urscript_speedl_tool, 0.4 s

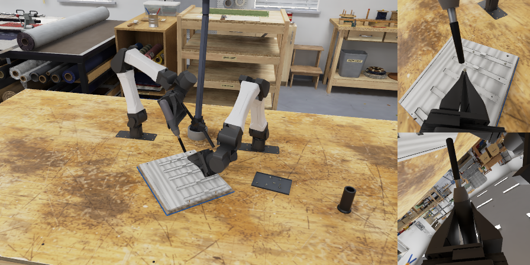R -88 579 1086, -24 21 -95, 84 -45 -31, 31. L -21 703 1052, -72 60 34, 60 30 74, 2. Camera 798, 1 49 87, 100 -2 0

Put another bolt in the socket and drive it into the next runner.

speedl(in_tool([0.000, 0.000, 0.000, 0.00, 0.00, 0.00]), a=5) # right
rq_move(165) # right
speedl(in_tool([0.005, -0.002, -0.001, 0.00, 0.01, -0.01]), a=5) # left
rq_move(248) # left
